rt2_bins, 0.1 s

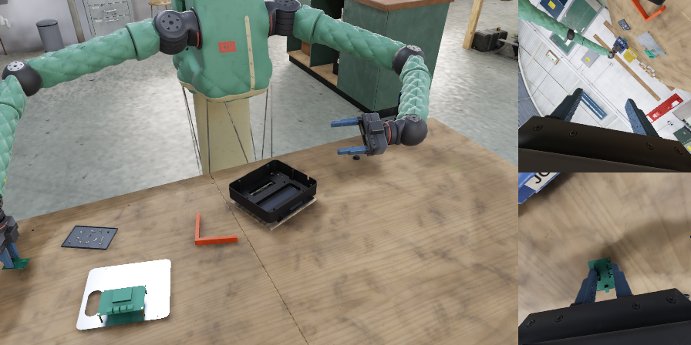R 627 -902 40, 0 0 -100, -94 34 0, 27. L 859 28 340, -26 -97 -1, 84 -22 -50, 77. Camera 1693 -548 913, -76 31 -57, 39 92 -2

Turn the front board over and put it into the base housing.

0 129 128 133 128 128 128 215 128 128 128 128 128 128 77
